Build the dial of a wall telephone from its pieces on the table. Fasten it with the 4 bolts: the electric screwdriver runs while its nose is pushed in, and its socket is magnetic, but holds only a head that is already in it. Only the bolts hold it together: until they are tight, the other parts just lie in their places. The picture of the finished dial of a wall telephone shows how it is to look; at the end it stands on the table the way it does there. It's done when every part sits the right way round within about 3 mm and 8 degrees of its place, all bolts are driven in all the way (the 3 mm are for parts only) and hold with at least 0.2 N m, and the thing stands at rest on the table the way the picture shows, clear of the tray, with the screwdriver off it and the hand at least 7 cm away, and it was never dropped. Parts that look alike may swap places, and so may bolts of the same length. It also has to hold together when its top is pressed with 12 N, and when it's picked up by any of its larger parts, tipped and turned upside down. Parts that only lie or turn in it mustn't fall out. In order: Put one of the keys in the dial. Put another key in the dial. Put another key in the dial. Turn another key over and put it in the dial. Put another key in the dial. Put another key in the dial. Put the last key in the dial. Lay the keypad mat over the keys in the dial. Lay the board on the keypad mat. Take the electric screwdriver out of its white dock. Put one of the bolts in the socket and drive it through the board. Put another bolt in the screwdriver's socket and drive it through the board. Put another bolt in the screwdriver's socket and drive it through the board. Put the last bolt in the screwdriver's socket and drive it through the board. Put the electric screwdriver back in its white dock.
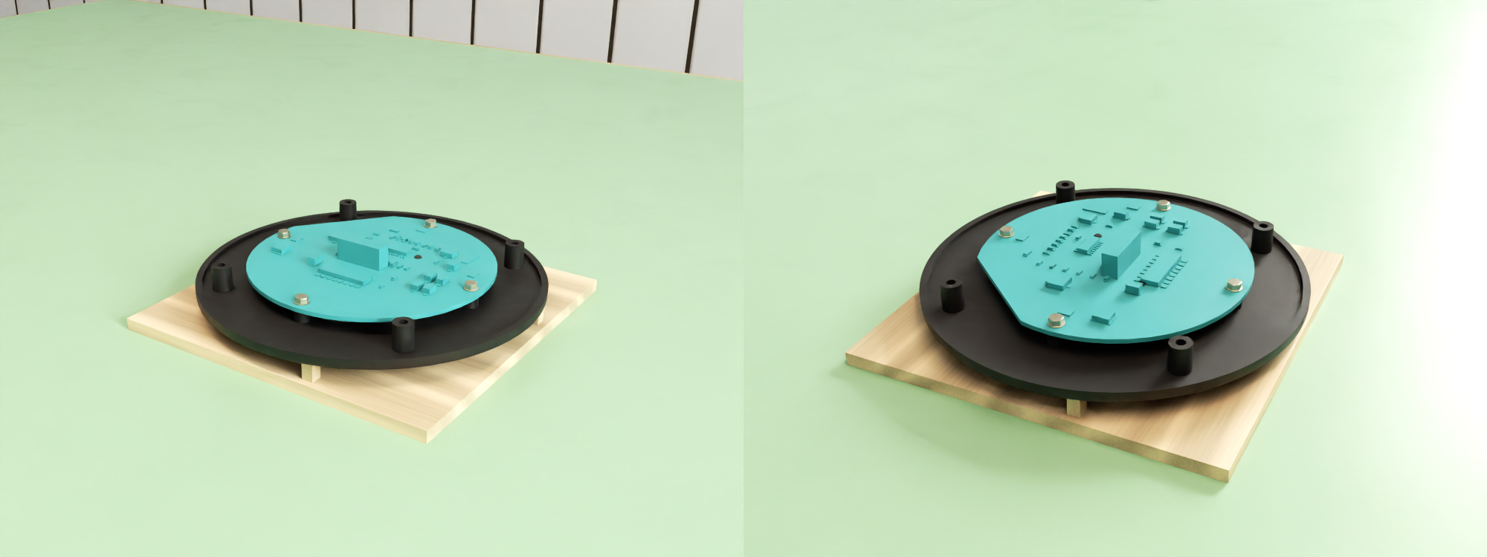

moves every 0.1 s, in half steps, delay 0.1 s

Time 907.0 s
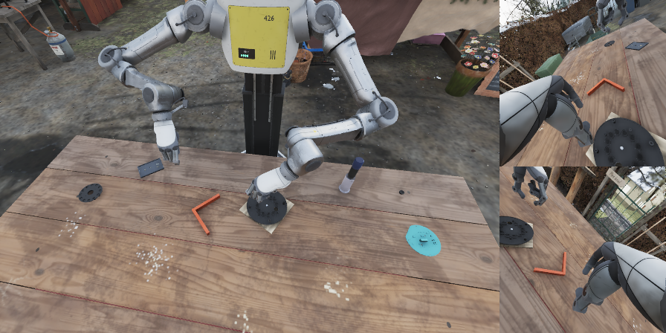C551 R430659394500600499519500402018t516527622i517575624m507547580r489544571e363611483 L508672361487599508593509536018t516474623i517425624m507453580r490457571e610629415

L502498501
hold
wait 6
L506500502
L522502506
L544504507
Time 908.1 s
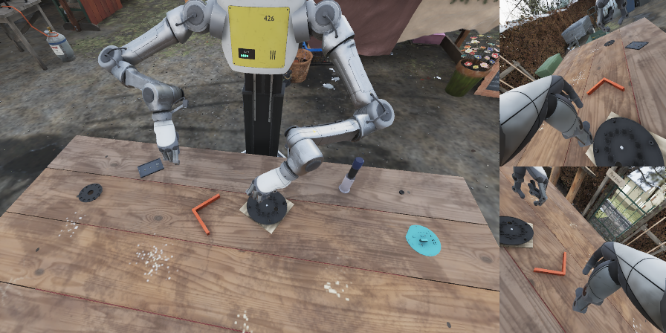C551 R430659394500600500519500402018t516527622i517575624m507547580r489544571e363611483 L508673361488599507593509536018t516474623i517425624m507453580r490457571e609632416

R503498503 L570508505
L588512503
L598512501500496500500
L600508498500492500500
L605506496500486500500
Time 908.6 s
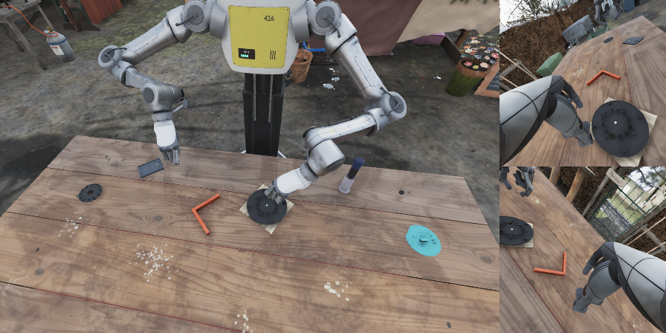C551 R430659394500600500519500402018t516527622i517575624m507547580r489544571e363611483 L527675361488599507592509537018t516474623i517425624m507453580r490457571e622629424

L606504495501480498500
L606504492501476498500
L602506493500474500500
L602508496500470500500
L602506499500466500500
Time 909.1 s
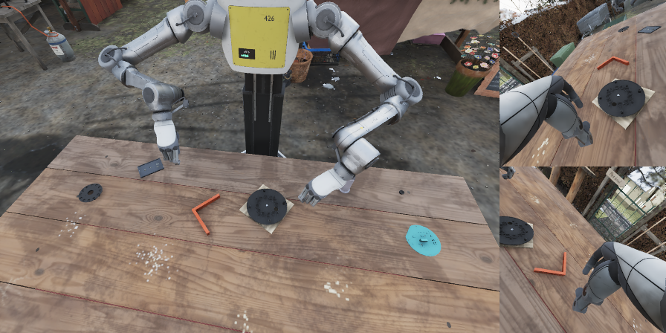C551 R430659394500600499519499402018t516527622i517575624m507547580r489544571e363611483 L554677359487599505584509554018t516474623i517425624m507453580r490457571e638623437

L601504503500464500500
L601506506500464500500
L598506509500464500500
L596508512500462497500e524500564
L590510515500462497500
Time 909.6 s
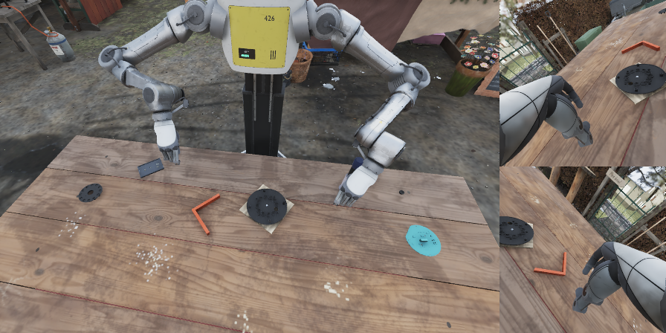C551 R430659394500600499519500402018t516527622i517575624m507547580r489544571e363611483 L578679359485599501565509575018t516474623i517425624m507453580r490457571e649619453

L589510517498462499500
L588510518498464499500
L586510523500464500500
L585510524500462500500
L585510524500462497500
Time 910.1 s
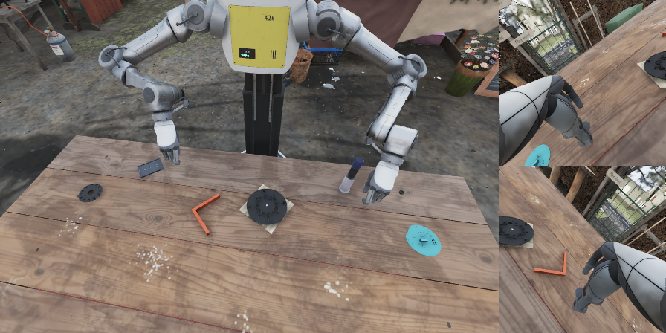C551 R430659394500600500519500402018t516527622i517575624m507547580r489544571e363611483 L605681363486599496533509594018t516474623i517425624m507453580r490457571e654620470

L585510527500462497500
L586512530500462500500
L586514533500462500500
L583516536501462498500
L582520537500462497500
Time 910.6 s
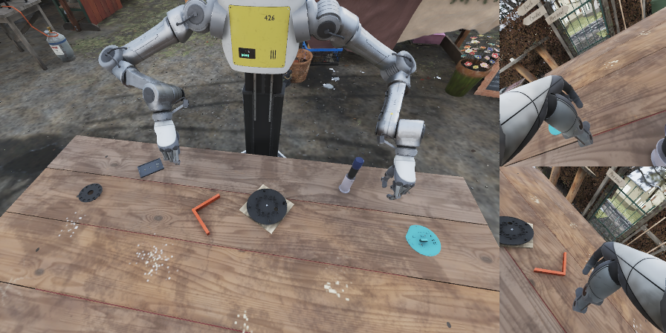C551 R430659394500600500519500402018t516527622i517575624m507547580r489544571e363611483 L626684369487599491503509600018t516474623i517425624m507453580r490457571e653624486

L583524539500462497500
L583530541501464498500
L581532544500464500500
L578536547500466500500
L574540549500470497500
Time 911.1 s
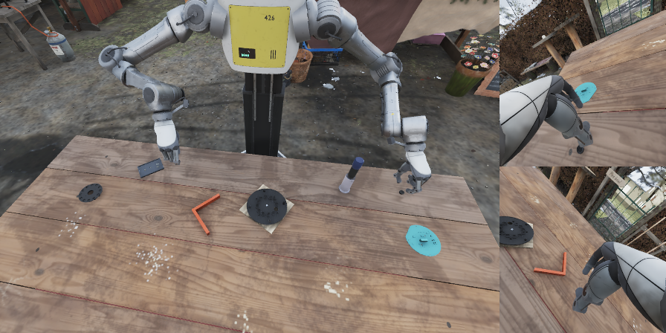C551 R430659394500600500519500402018t516527622i517575624m507547580r489544571e363611482 L648690379491599488470509595018t516474623i517425624m507453580r490457571e648632498

L567552545500476497500
L558558537501484498500
L537556525501492498500
L518544513
L503524505
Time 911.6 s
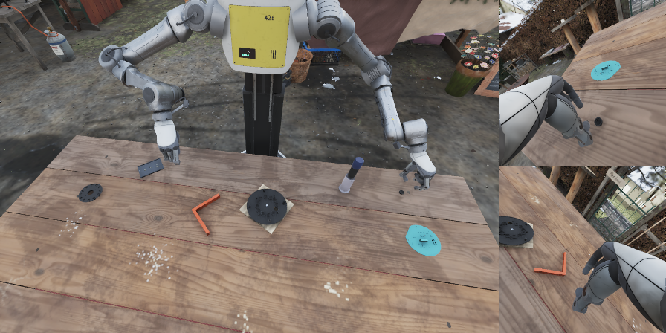C551 R430659394500600500519500402018t516527622i517575624m507547580r489544571e363611482 L667704390494599487450508586018t516474623i517425624m507453580r490457571e642638504

hold
hold
hold
hold
hold
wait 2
